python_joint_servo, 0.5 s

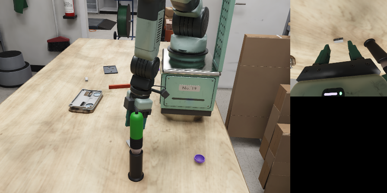R joints -68 44 -9 139 -8 -12 37, 184 254 71, 14 10 -98, -55 84 1, 57. Camera 110 936 563, 5 -88 -47, -100 -7 3
arm.servo_j([-1.182, 0.776, -0.152, 2.421, -0.140, -0.207, 0.638])
arm.gripper.move(0.057)

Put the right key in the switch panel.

arm.servo_j([-1.182, 0.784, -0.152, 2.418, -0.139, -0.212, 0.637])
arm.gripper.move(0.052)
